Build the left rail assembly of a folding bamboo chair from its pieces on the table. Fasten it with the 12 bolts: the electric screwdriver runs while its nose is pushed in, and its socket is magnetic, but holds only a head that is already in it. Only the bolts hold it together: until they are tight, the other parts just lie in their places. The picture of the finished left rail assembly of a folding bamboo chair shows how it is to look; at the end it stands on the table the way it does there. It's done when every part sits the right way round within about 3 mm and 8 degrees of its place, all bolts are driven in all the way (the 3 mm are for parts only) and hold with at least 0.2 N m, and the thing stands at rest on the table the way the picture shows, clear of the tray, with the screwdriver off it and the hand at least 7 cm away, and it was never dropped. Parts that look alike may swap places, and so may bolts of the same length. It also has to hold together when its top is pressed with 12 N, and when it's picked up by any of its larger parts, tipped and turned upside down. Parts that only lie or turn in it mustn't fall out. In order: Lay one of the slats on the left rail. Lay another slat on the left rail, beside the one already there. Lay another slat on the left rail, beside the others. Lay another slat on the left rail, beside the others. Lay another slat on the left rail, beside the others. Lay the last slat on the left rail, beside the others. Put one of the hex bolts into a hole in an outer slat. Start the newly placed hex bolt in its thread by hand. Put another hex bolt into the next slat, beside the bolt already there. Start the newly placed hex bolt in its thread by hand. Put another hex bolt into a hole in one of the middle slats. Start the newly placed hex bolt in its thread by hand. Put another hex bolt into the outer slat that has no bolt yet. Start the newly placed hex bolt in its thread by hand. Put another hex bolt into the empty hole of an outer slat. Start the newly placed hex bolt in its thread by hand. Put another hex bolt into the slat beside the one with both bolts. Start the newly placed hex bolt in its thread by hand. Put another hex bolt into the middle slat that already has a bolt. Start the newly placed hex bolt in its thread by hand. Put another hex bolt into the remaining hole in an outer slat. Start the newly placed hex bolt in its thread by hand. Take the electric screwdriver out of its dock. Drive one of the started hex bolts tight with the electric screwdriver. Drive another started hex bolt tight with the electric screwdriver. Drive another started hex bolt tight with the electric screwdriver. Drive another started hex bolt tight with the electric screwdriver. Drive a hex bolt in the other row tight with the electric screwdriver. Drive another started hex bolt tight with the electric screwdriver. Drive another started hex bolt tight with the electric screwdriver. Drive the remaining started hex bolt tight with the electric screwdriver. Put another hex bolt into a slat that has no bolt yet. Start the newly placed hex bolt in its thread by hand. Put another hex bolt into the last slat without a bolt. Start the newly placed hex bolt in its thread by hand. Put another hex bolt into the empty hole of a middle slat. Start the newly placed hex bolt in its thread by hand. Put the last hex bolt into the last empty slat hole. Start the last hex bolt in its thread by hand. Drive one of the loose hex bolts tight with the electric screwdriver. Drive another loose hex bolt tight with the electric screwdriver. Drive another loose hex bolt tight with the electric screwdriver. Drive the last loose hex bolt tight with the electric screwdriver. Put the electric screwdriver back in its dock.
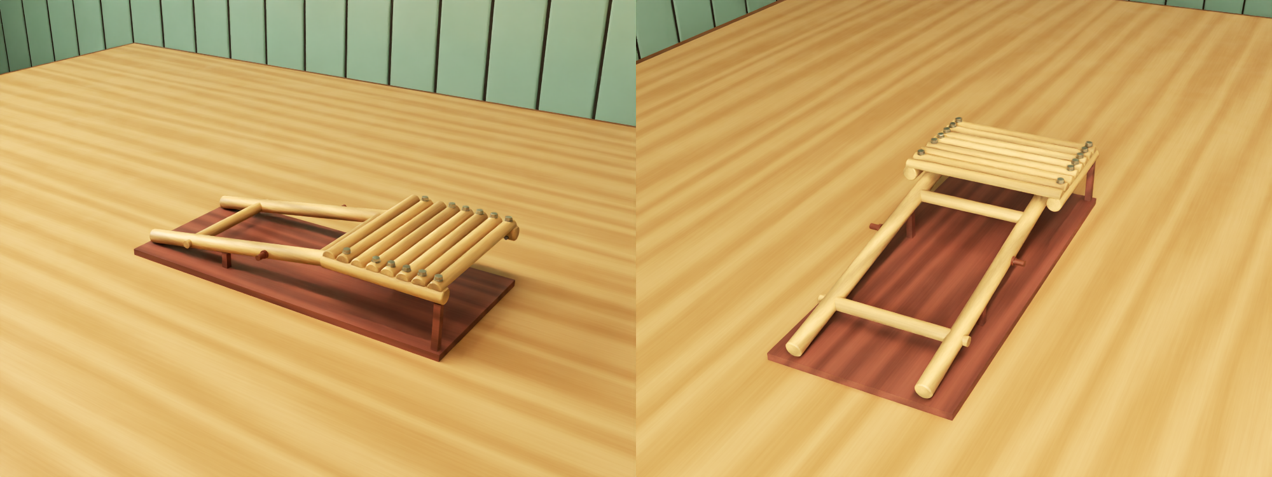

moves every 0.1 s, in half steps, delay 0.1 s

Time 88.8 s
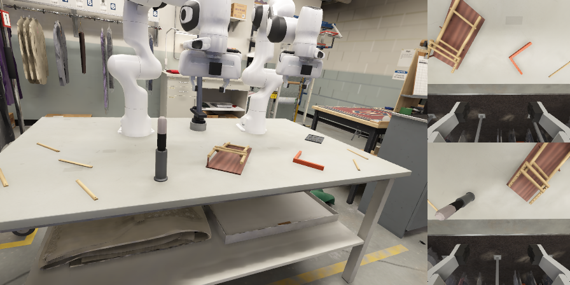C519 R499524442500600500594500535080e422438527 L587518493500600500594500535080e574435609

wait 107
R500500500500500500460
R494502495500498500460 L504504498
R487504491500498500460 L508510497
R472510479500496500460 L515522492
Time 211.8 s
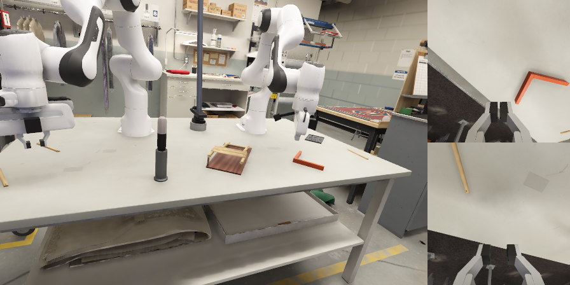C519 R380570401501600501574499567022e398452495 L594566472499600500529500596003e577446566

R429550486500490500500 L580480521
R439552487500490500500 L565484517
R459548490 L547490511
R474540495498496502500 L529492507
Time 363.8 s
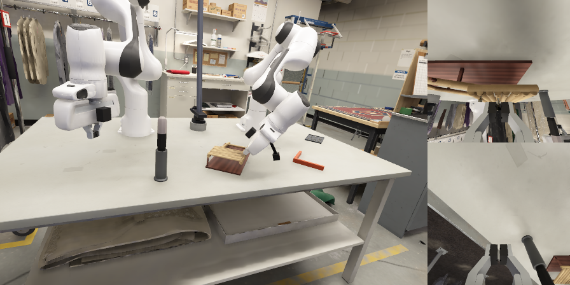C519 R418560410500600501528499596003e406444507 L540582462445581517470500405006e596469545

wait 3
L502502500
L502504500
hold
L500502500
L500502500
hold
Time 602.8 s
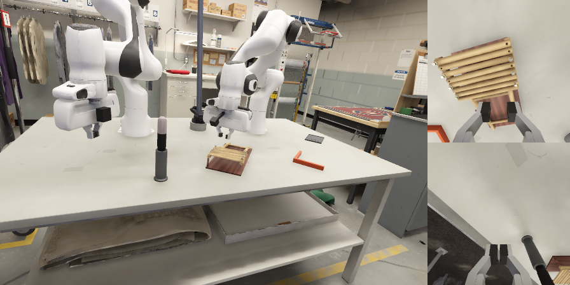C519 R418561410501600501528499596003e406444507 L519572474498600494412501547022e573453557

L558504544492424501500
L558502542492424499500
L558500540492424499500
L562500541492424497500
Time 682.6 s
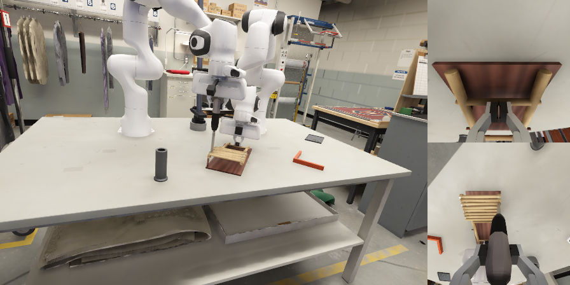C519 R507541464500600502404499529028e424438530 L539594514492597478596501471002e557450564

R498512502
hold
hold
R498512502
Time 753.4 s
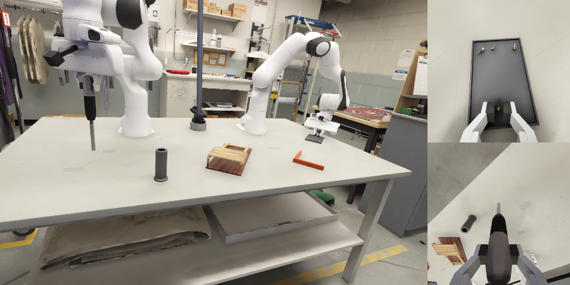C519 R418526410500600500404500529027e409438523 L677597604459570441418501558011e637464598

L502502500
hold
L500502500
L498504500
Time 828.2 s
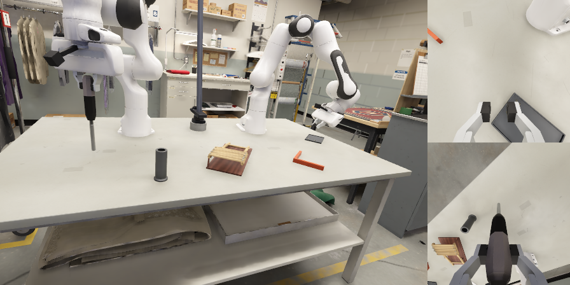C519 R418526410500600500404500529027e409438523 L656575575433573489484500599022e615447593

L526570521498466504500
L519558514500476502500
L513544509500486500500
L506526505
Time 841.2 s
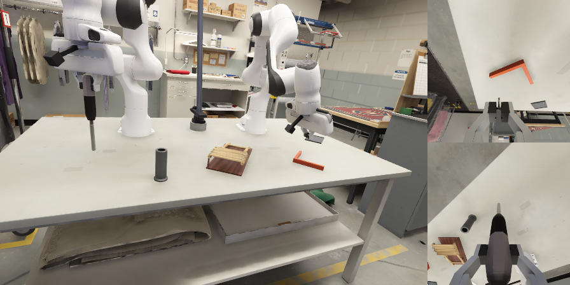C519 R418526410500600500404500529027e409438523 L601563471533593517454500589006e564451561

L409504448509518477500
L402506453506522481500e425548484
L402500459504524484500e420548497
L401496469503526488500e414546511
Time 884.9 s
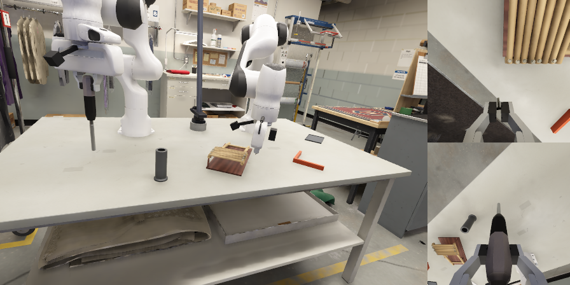C519 R418526410500600500404500529027e409438523 L543572441501600500529500596006e556466546

L407502542485500456500
L408498548486502458500
L414494555488502459500
L418494553488500461500
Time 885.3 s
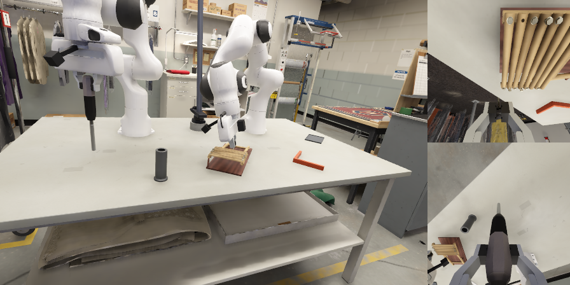C519 R418526410500600500404500529027e409438523 L523571450530595491529500596006e539466555

L424500548488500464500e431522545
L441504540491500471500
L452504533492500477500e450524531
L474504519496500483500
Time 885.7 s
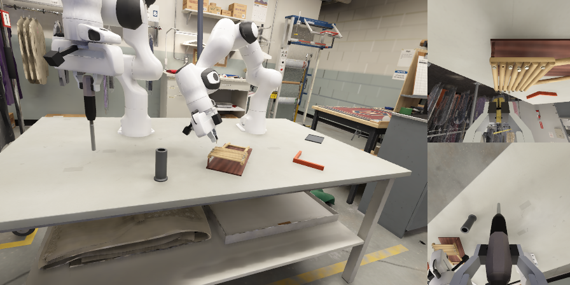C519 R418526410500600500404500529027e409438523 L508571459551585485529500596006e525470563

L483508512e474518515
L498504502498500496500
L500504502
hold
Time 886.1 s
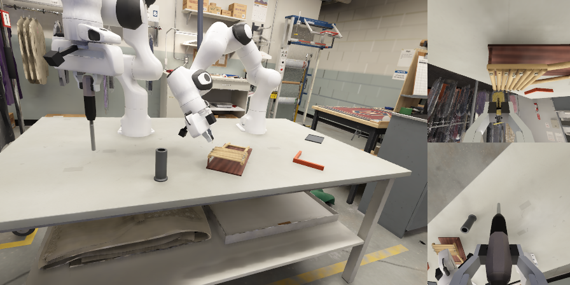C519 R418526410500600500404500529027e409438523 L505572461556581483529500596006e520473566

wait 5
L500502500
L500506500e494506503
L500514502e487512507
L498524502e481520508
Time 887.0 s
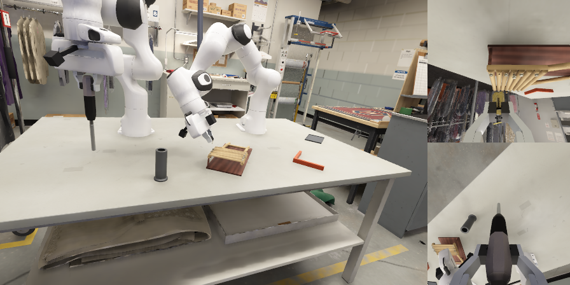C519 R418526410500600500404500529027e409438523 L505573461556581483529500596006e519474567

L500530502e479524508
L500532502e479524506
L500526502e483522504
L500520500
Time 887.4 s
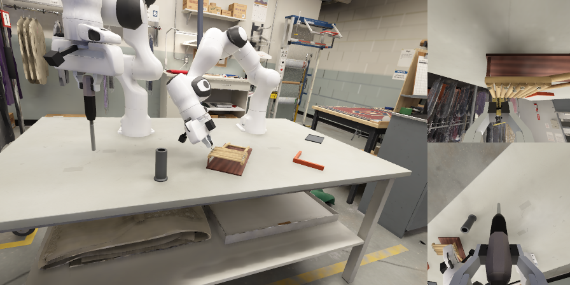C519 R418526410500600500404500529027e409438523 L505579462556581483529500596006e515479568

L500512498e489514505
L502508500
Le491508509
hold
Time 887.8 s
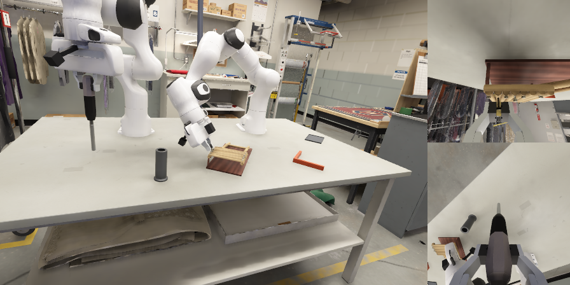C519 R418526410500600500404500529027e409438523 L505582462556581483529500596006e513482569

hold
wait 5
L500502500
L500504500
hold
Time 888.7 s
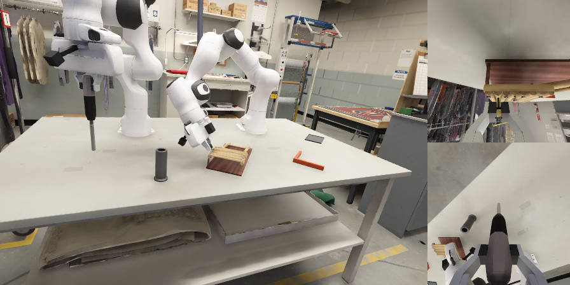C519 R418526410500600500404500529027e409438523 L505582462556581483529500596006e512482569

L500504498
hold
L502504500
hold
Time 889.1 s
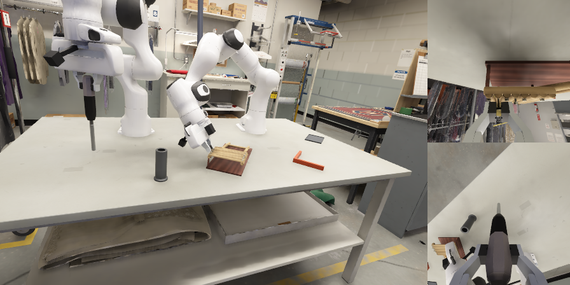C519 R418526410500600500404500529027e409438523 L506583462556581483529500596006e512483569

hold
hold
hold
hold
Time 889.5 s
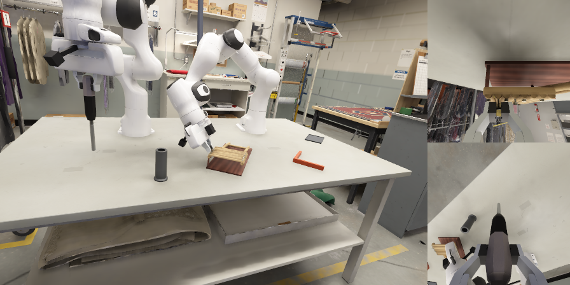C519 R418526410500600500404500529027e409438523 L506583462556581483529500596006e512483569

hold
L500500500
hold
L500502500
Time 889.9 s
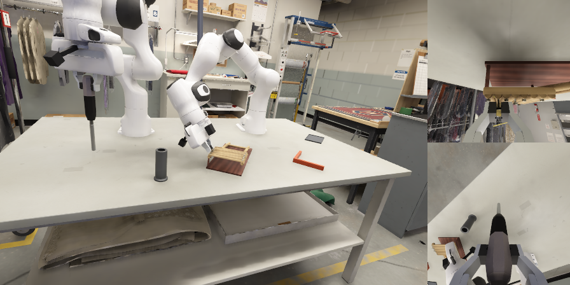C519 R418526410500600500404500529027e409438523 L506583462556581483529500596006e512483569

L498504500
hold
L498502498
L500502498
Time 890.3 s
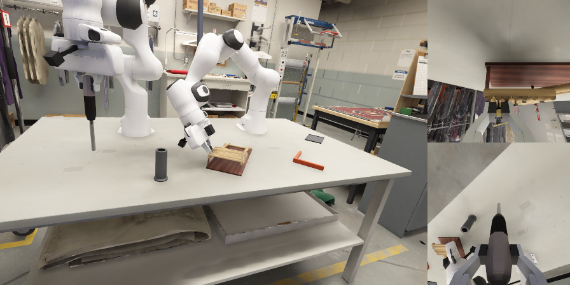C519 R418526410500600500404500529027e409438523 L505583462556581483529500596006e512483569

L500504500
L500504500
hold
L500502500
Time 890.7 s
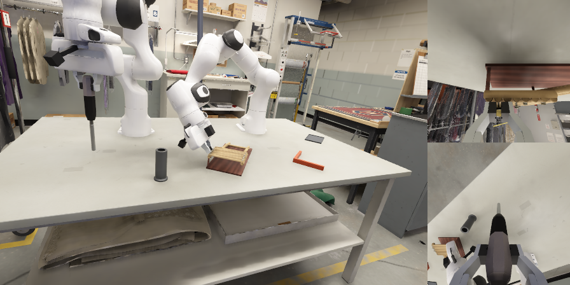C519 R418526410500600500404500529027e409438523 L505584461556581483529500596006e512484569

hold
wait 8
L500500498500500500507
hold
hold
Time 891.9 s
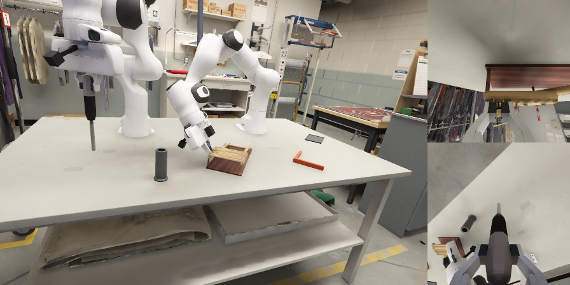C519 R418526410500600500404500529027e409438523 L505584461556581483529500596006e512484568

hold
hold
L500498500502500504500
L500498500503500508500
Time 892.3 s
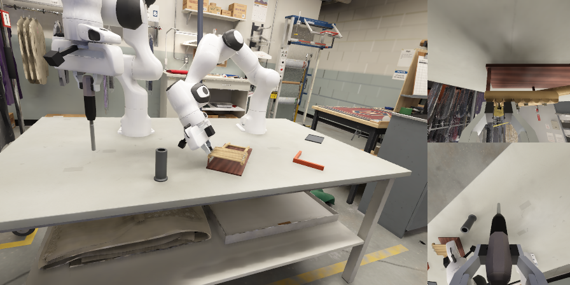C519 R418526410500600500404500529027e409438523 L505584461556581483529500596013e512484568

L504496498506500517500
L504496500507500525500
L508494499510500533500
L504496500512500538500
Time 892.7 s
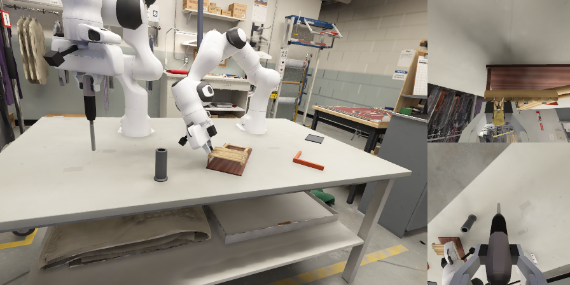C519 R418526410500600500404500529027e409438523 L506584461549586485529500596013e516480567

L504496496512500539500
L502498498514500540500
L502498498512496538500
L500498498510494535500
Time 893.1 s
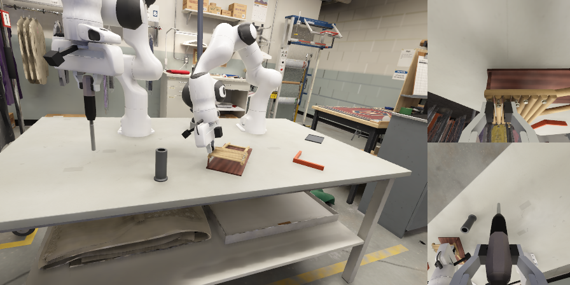C519 R418526410500600500404500529027e409438523 L506583461521597493529500596013e525472561

L498500500509492527500
L500500500506492519500
L498502500503492510500
L500502500502494504500
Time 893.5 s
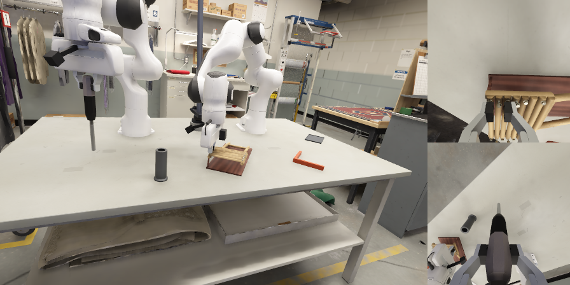C519 R418526410500600500404500529027e409438523 L506583461502600499525500597013e532469558

L500502500502496502500
hold
hold
hold
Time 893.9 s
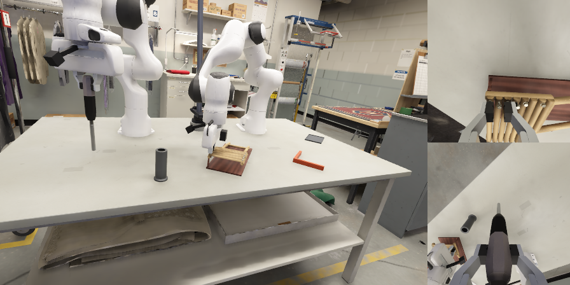C519 R418526410500600500404500529027e409438523 L506584461499600500521500598013e533469557

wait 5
L502498500
hold
L500498500500500500497
L500500500500500500496
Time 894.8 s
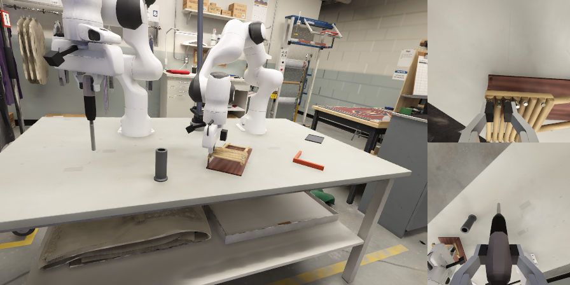C519 R418526410500600500404500529027e409438523 L506583461500600500522500598013e533469557

L500500500500500500508
L500500500500500500497
hold
L500500500500500500497
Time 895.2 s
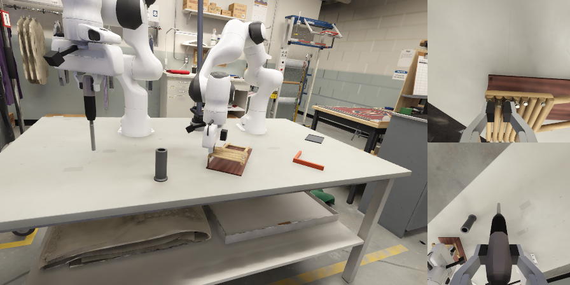C519 R418526410500600500404500529027e409438523 L506583461500600500522500598011e533469557

L500500500500500500497
hold
hold
hold
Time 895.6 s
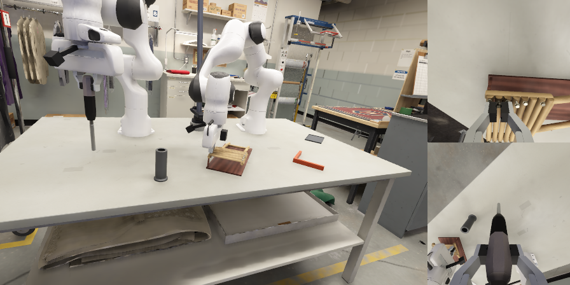C519 R418526410500600500404500529027e409438523 L506583461500600500522500598005e533469557

hold
L500502500500514500500
L500504500500538500508
L500504500500568500500
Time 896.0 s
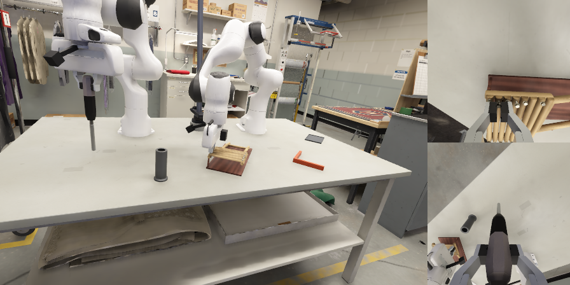C519 R418526410500600500404500529027e409438523 L506583461500600500525500597005e533468557

L500504500500596500500
L500504502500612500500
L500504502500616500500e521496488
L500502502500616500500
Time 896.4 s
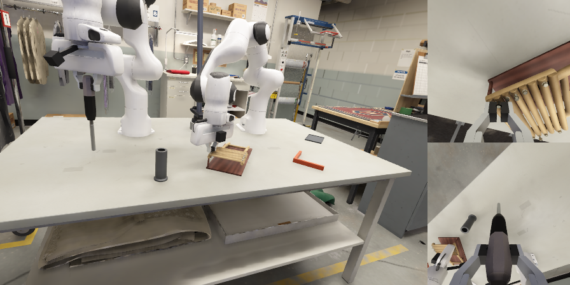C519 R418526410500600500404500529027e409438523 L506583461500600500578500563005e538467554

L500502502500616500500
L500502502500614500500
L500502502502614500500
L500502500502614500500
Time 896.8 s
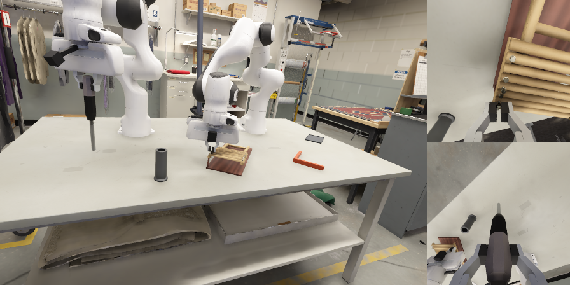C519 R418526410500600500404500529027e409438523 L506583461500600500598500482005e543466552

L502502500502614500500
L502502500500614502500
L500502500500616502500e523500488
L500502500500616500500
